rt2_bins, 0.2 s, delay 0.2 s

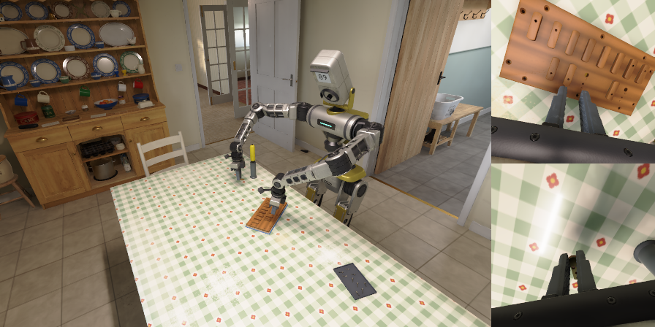R 424 -387 58, 0 7 -100, -83 -56 -4, 11. L 454 11 66, -1 -23 -97, -78 -61 15, 19. Base. Camera 1138 885 936, -46 -76 -47, -84 54 -5

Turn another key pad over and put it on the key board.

0 126 163 144 144 126 138 255 116 136 139 78 154 154 210 128 128 128
